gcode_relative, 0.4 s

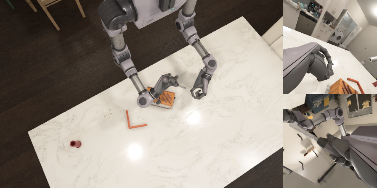R 371 -44 419, 54 69 49, -80 60 4, 0, tips 63 97 79, 21 36 79, 5 30 64, -10 29 62, -28 42 72. L 438 50 186, -6 -93 -36, -100 7 0, 0, tips 16 -41 108, 21 -52 109, 5 -44 68, -12 -41 60, -27 -38 55. Base. Camera 572 -395 1358, -25 14 -96, 51 86 0

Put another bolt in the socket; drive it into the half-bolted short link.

T1 G91 G1 X2.4 Y5.3 Z-4.7 A-0.9 B-0.4 C-0.5 S0.0
T2 G91 G1 X-0.8 Y0.0 Z1.7 A-1.4 B-1.0 C2.7 S0.0
